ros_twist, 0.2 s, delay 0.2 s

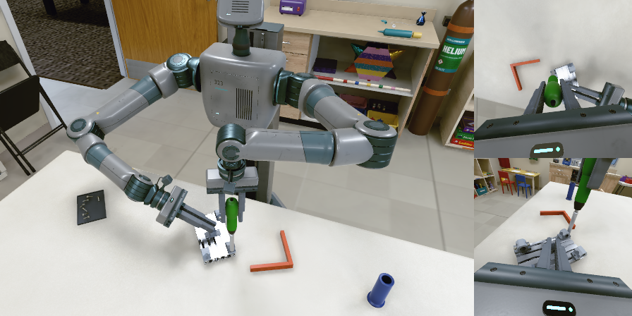R 526 71 61, -10 88 -46, 99 12 0, 10. L 569 160 189, 0 0 -100, 43 -90 0, 36. Base. Camera 1135 379 889, -73 -27 -63, -35 94 1

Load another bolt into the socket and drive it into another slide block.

right_twist: {linear: {x: 0.000, y: 0.000, z: 0.000}, angular: {x: 0.00, y: 0.00, z: 0.00}}
right_gripper: {position: 0.010}
left_twist: {linear: {x: 0.000, y: 0.000, z: 0.000}, angular: {x: 0.00, y: 0.00, z: 0.00}}
left_gripper: {position: 0.026}
cmd_vel: {linear: {x: 0.000, y: 0.000}, angular: {z: 0.00}}
